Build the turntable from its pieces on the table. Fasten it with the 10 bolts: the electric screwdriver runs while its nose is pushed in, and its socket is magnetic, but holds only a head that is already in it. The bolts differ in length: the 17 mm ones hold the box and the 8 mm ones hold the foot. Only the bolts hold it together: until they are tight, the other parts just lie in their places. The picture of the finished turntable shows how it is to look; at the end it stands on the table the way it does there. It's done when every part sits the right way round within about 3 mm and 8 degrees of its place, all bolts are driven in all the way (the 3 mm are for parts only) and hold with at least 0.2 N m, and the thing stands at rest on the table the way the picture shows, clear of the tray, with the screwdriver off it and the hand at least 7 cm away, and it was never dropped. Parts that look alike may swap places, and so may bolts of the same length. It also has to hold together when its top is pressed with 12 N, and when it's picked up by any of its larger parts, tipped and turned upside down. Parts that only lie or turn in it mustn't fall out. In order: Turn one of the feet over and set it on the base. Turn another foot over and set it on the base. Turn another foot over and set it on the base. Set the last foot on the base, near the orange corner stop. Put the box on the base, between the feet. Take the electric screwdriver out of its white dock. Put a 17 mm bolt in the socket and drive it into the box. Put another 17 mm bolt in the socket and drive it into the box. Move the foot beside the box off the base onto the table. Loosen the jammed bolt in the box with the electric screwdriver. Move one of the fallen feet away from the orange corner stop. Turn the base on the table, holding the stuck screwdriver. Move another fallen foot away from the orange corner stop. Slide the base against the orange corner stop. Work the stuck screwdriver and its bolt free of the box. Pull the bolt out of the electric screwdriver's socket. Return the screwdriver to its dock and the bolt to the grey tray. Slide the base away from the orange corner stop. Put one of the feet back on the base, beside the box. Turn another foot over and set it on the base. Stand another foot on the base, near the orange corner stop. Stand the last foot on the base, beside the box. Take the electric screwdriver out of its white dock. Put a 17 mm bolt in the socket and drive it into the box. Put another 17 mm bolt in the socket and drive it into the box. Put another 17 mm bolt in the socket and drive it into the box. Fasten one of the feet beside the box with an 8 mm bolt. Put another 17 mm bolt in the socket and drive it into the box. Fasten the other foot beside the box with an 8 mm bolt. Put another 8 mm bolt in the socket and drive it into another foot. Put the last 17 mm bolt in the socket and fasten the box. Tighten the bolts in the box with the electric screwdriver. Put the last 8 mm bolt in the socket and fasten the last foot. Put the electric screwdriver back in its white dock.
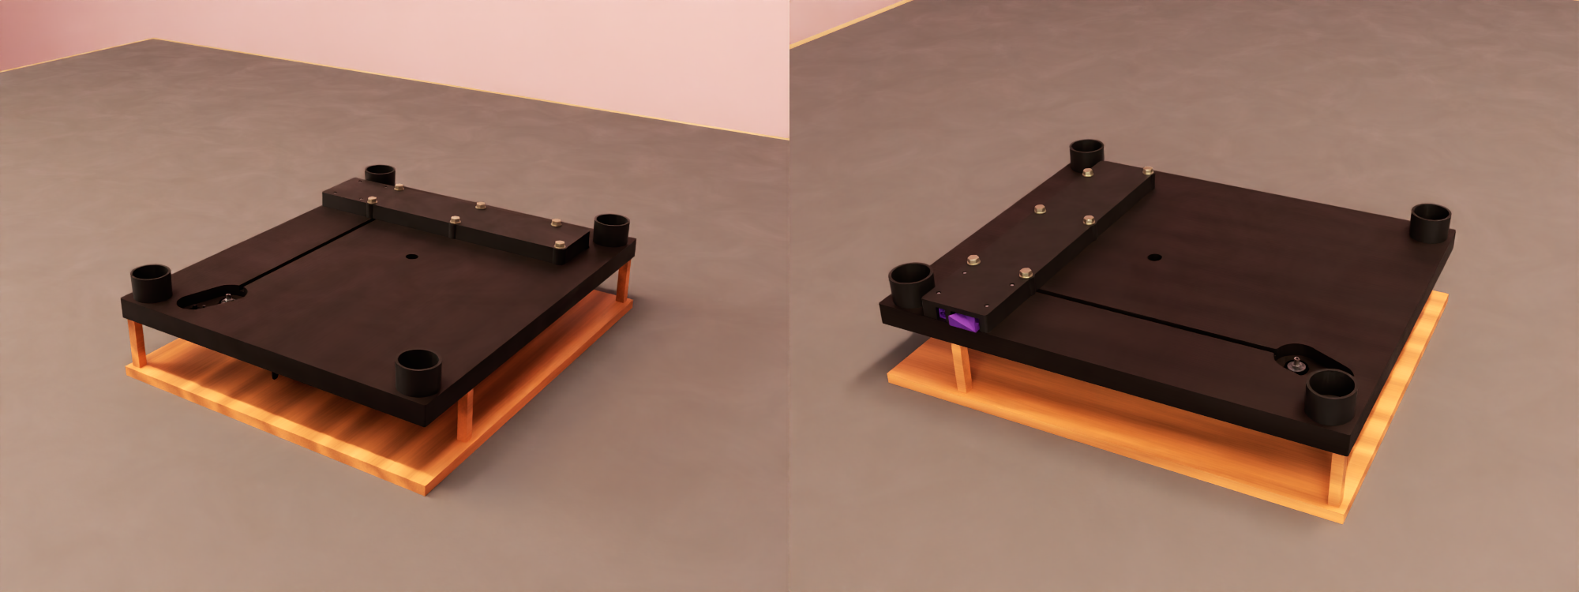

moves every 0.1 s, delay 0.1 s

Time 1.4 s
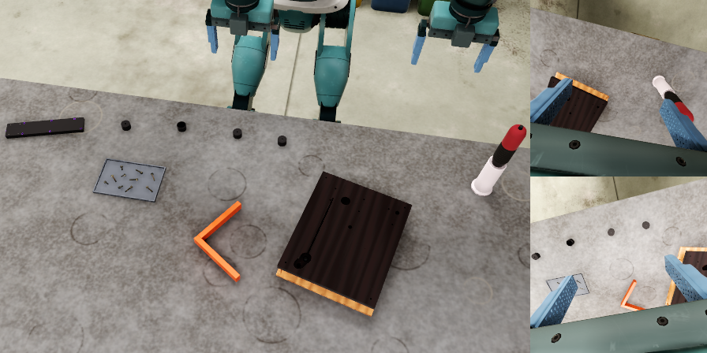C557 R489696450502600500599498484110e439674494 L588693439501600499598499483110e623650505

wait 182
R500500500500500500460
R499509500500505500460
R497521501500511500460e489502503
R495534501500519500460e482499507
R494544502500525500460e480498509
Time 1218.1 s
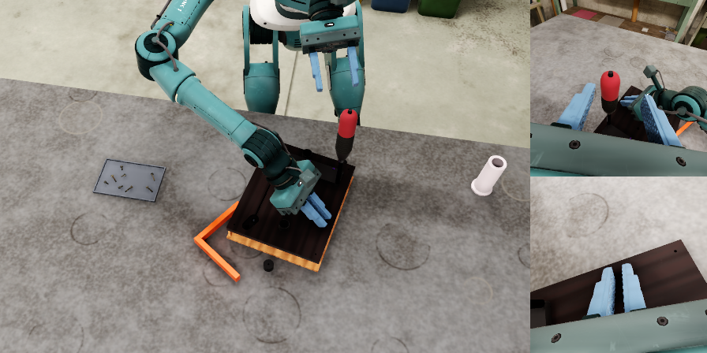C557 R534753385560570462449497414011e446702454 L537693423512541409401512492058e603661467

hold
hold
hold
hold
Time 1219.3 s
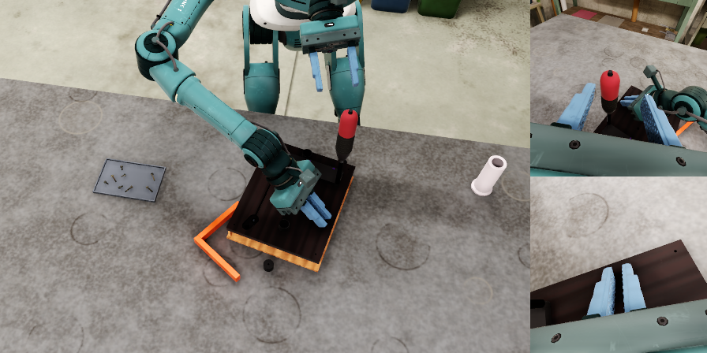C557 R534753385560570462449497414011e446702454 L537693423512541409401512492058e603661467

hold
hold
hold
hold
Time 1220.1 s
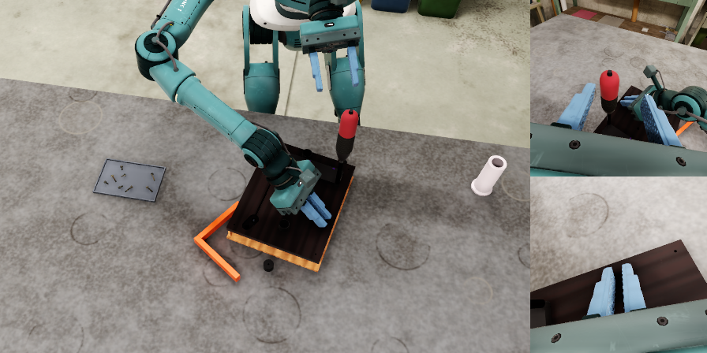C557 R534753385560570462449497414011e446702454 L537693423512541409401512492058e603661467

hold
hold
hold
hold
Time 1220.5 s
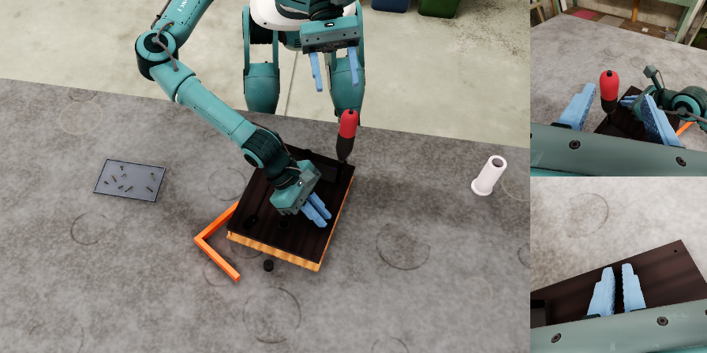C557 R534753385560570462449497414011e446702454 L537693423512541409401512492058e603661467

hold
hold
hold
hold
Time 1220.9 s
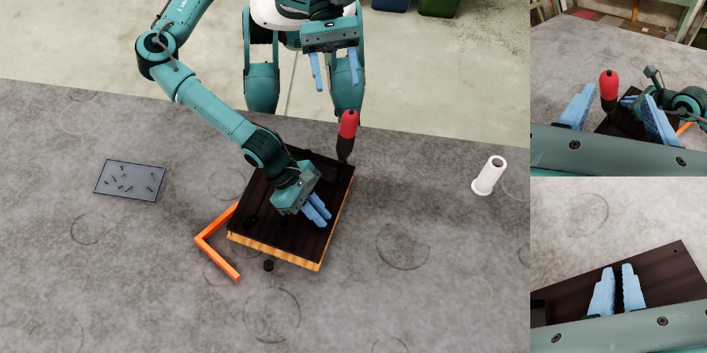C557 R534753385560570462449497414011e446702454 L537693423512541409401512492058e603661467

hold
hold
hold
hold
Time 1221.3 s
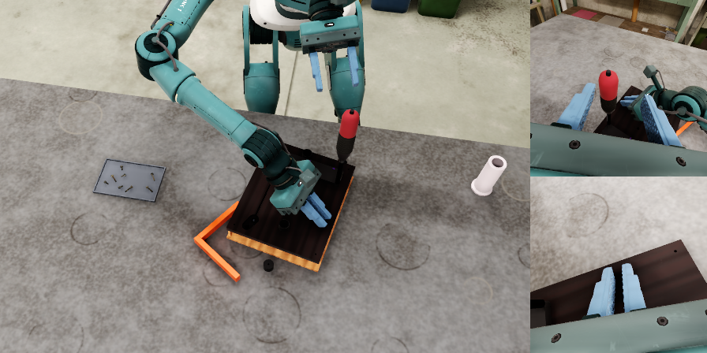C557 R534753385560570462449497414011e446702454 L537693423512541409401512492058e603661467

hold
hold
hold
hold
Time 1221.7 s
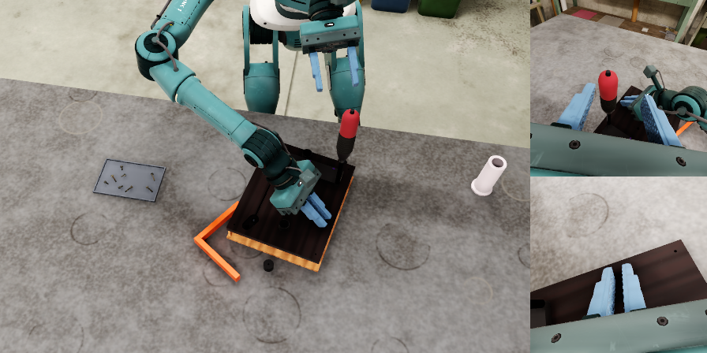C557 R534753385560570462449497414011e446702454 L537693423512541409401512492058e603661467

hold
hold
hold
hold
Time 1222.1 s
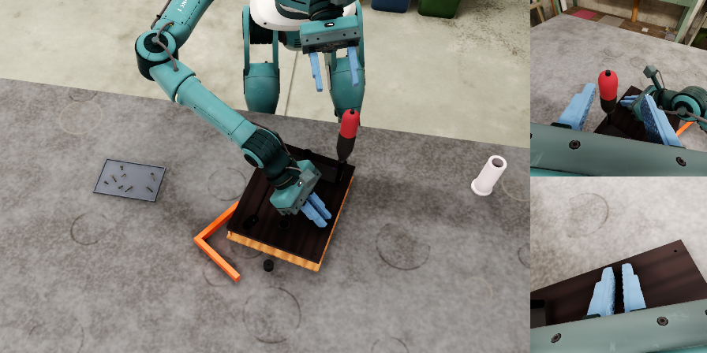C557 R534753385560570462449497414011e446702454 L537693423512541409401512492058e603661467

hold
hold
hold
hold
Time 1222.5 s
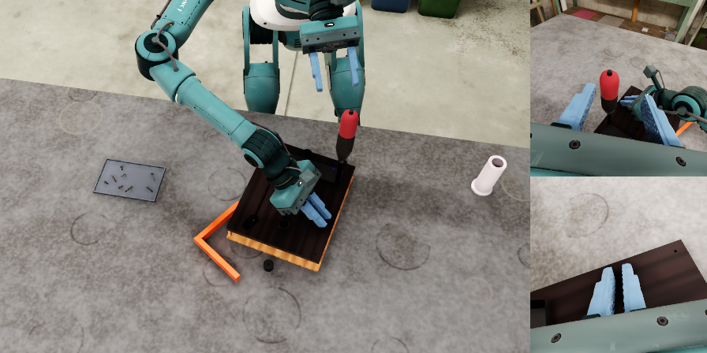C557 R534753385560570462449497414011e446702454 L537693423512541409401512492058e603661467

hold
hold
hold
hold
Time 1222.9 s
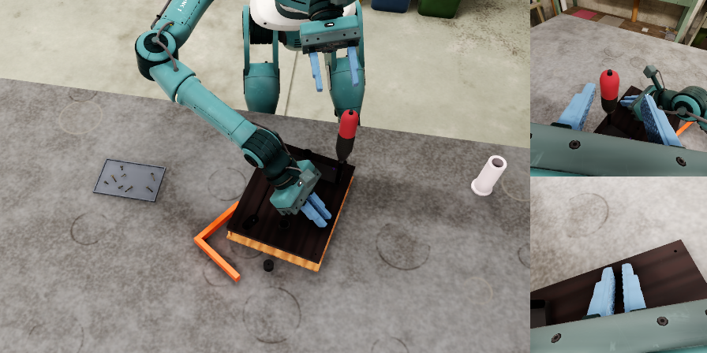C557 R534753385560570462449497414011e446702454 L537693423512541409401512492058e603661467

hold
hold
hold
hold
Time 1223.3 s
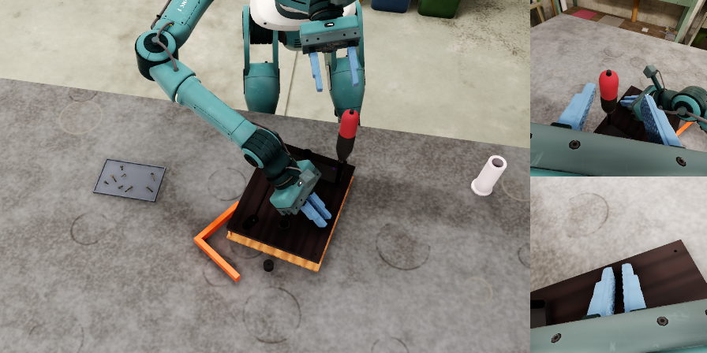C557 R534753385560570462449497414011e446702454 L537693423512541409401512492058e603661467

hold
hold
hold
hold
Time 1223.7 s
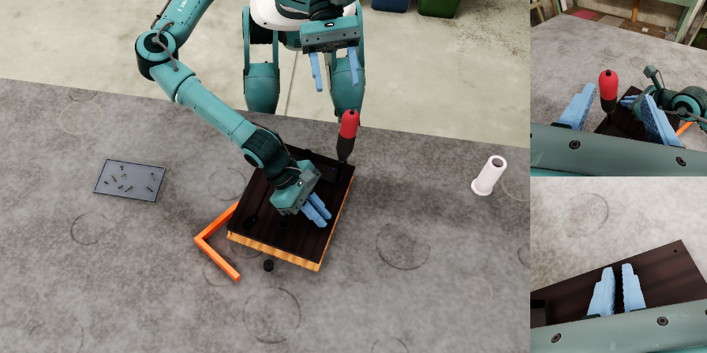C557 R534753385560570462449497414011e446702454 L537693423512541409401512492058e603661467

hold
hold
hold
hold
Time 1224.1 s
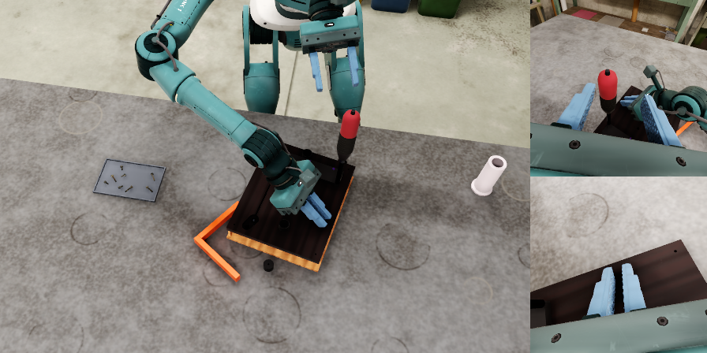C557 R534753385560570462449497414011e446702454 L537693423512541409401512492058e603661467

hold
hold
hold
hold
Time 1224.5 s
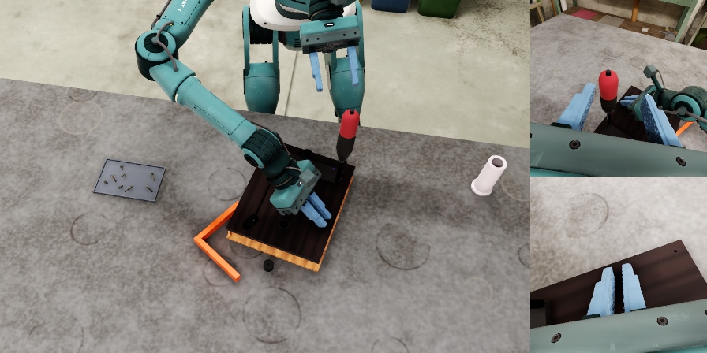C557 R534753385560570462449497414011e446702454 L537693423512541409401512492058e603661467

hold
hold
hold
hold
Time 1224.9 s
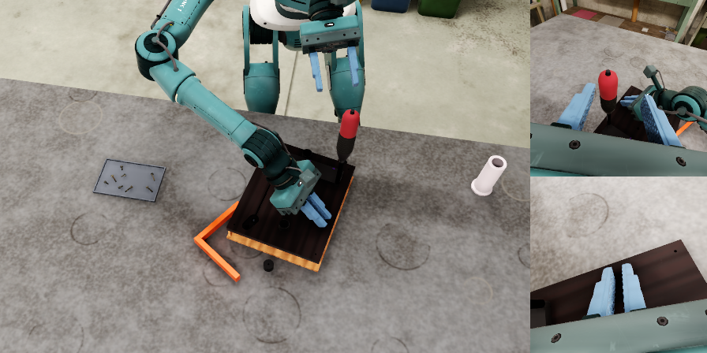C557 R534753385560570462449497414011e446702454 L537693423512541409401512492058e603661467

hold
hold
hold
hold
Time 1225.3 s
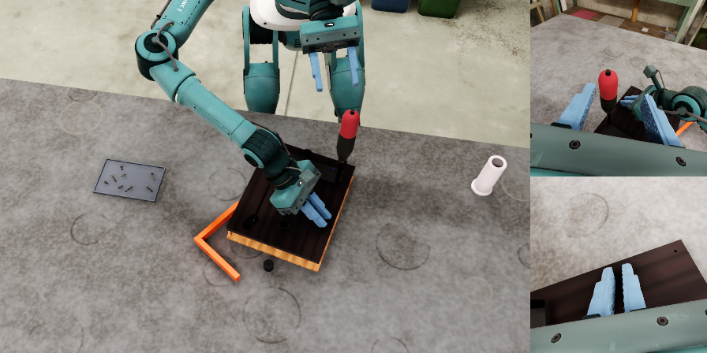C557 R534753385560570462449497414011e446702454 L537693423512541409401512492058e603661467

hold
hold
hold
hold
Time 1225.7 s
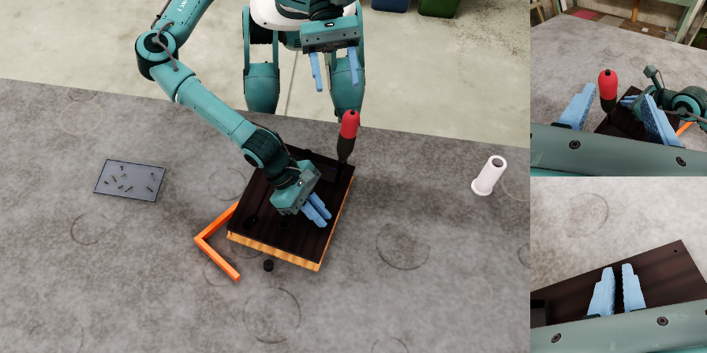C557 R534753385560570462449497414011e446702454 L537693423512541409401512492058e603661467

hold
hold
hold
hold
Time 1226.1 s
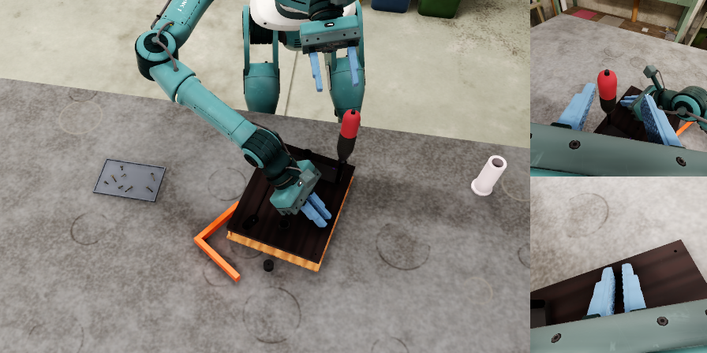C557 R534753385560570462449497414011e446702454 L537693423512541409401512492058e603661467

hold
hold
hold
hold
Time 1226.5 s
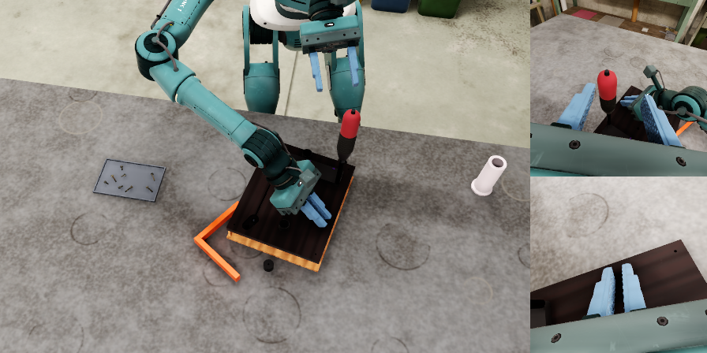C557 R534753385560570462449497414011e446702454 L537693423512541409401512492058e603661467

hold
hold
hold
hold
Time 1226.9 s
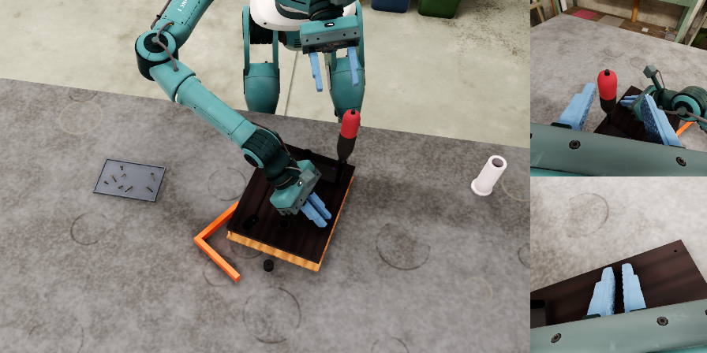C557 R534753385560570462449497414011e446702454 L537693423512541409401512492058e603661467

hold
hold
hold
hold
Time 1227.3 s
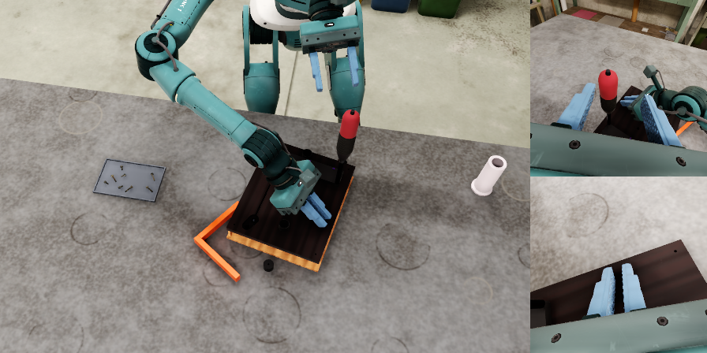C557 R534753385560570462449497414011e446702454 L537693423512541409401512492058e603661467

hold
hold
hold
hold
